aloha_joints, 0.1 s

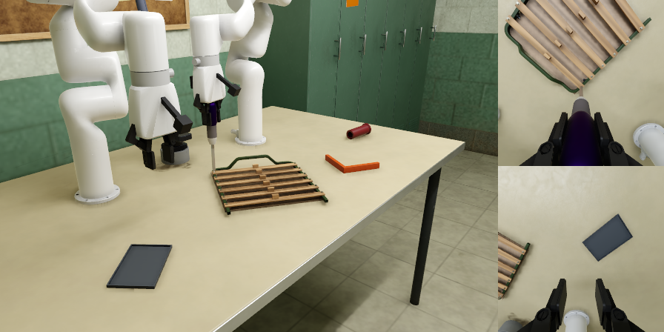R joints -20 -19 15 137 6 62 -8, 429 -351 220, 0 0 -100, 0 -100 0, 40. L joints 102 -18 -34 136 -14 59 86, 226 -19 203, 4 1 -100, 17 -98 0, 36. Camera 1127 -812 512, -64 68 -37, 73 68 -2
[1.787, -0.309, -0.602, 2.374, -0.244, 1.035, 1.509, 0.40, -0.341, -0.337, 0.263, 2.393, 0.098, 1.078, -0.144, 0.45]

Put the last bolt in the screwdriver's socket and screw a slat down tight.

[1.785, -0.313, -0.600, 2.376, -0.246, 1.038, 1.511, 0.00, -0.341, -0.338, 0.262, 2.394, 0.098, 1.076, -0.144, 0.45]
